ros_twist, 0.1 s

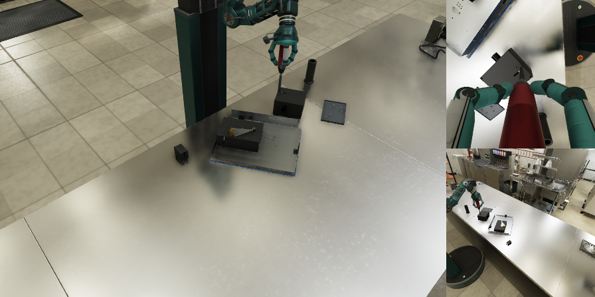R 391 -3 209, 2 -3 -100, -73 68 -3, 28, tips 0 -21 151, 21 12 152, -20 11 151. Base. Camera 1154 -1002 932, -54 48 -69, 67 74 0

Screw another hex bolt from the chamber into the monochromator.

twist: {linear: {x: -0.005, y: -0.002, z: 0.000}, angular: {x: 0.01, y: -0.04, z: 0.00}}
gripper: {position: 0.014}
thumb: {thumb_x: 0.000, thumb_y: 0.000, thumb_z: 0.000}
index: {index_x: 0.000, index_y: 0.000, index_z: 0.000}
middle: {middle_x: 0.000, middle_y: 0.000, middle_z: 0.000}
cmd_vel: {linear: {x: 0.000, y: 0.000}, angular: {z: 0.00}}
